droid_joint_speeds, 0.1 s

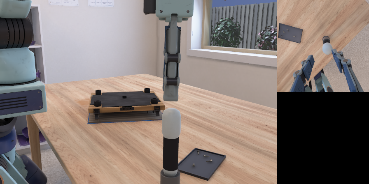R joints 68 28 4 88 -1 66 -29, 257 -466 268, 0 3 -100, -56 -83 -3, 56. Torso joints 352. Base. Camera -43 -867 375, 48 84 -24, 87 -50 -1

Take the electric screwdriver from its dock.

[0.00, 0.04, -0.03, 0.03, -0.07, -0.13, -0.04, 0.59, 0.000, 0.000, 0.000, 0.00]
